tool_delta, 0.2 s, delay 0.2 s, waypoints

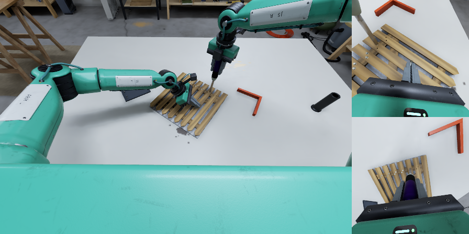R 185 427 510, 1 100 0, 76 -1 -65, 29. L 106 562 411, 69 71 -13, -18 0 -98, 2. Base. Camera 602, 0 86 52, 100 0 0

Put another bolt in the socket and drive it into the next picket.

R499502507500500500471 L496500504500500500498 B500500501
